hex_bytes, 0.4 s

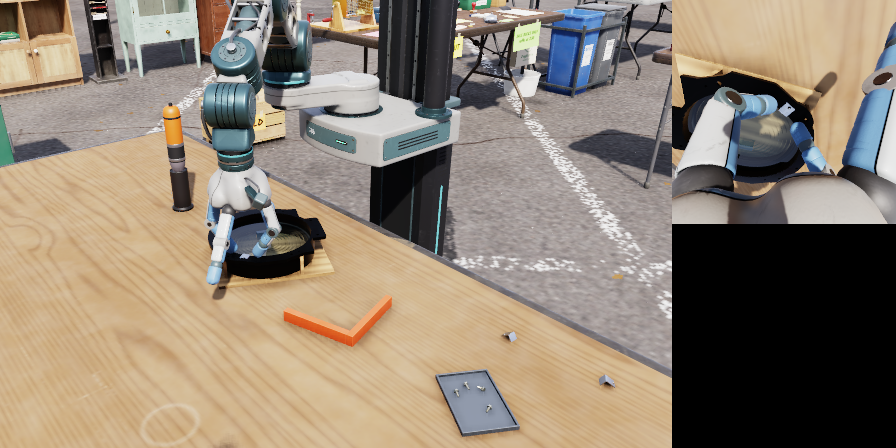R -163 524 953, 1 100 6, -96 0 27, 30, tips 0 -24 157, 124 0 138, 0 24 157, -124 0 138. Base. Camera 1354, 0 45 89, 100 0 0

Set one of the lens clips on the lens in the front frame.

7C180A74C800800800CEA8008087FB8008008008007F2807800800800800800800
